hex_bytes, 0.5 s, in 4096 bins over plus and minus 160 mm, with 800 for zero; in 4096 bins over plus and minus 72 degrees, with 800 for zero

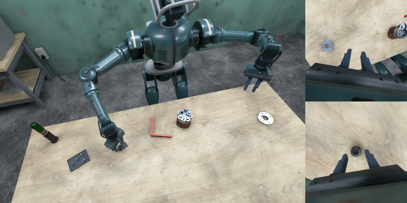R -242 862 335, 0 100 0, -44 0 -90, 52. L 476 640 541, -10 97 -24, -92 0 39, 29. Base. Camera 907, -4 80 60, 100 5 0

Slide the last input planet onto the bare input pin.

7FB7F993B8097F980086D800800800800800800BC7800800800
